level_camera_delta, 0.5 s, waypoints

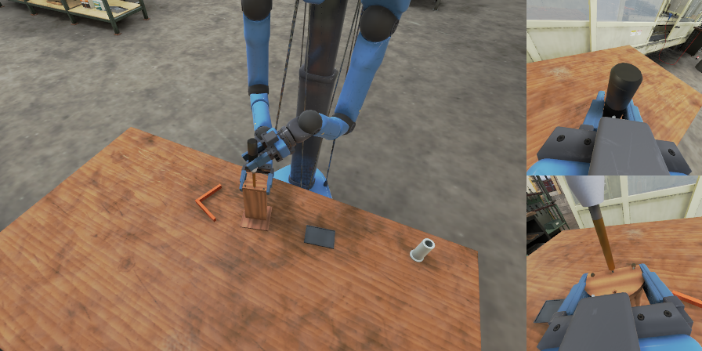R -36 771 598, -16 30 -94, -99 1 17, 86. L -49 616 590, -85 40 -35, -38 -1 92, 35. Base. Camera 1724, -1 76 65, 100 1 0

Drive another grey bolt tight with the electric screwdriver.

R499500500500500499490 L499505499501500500465 B500500500
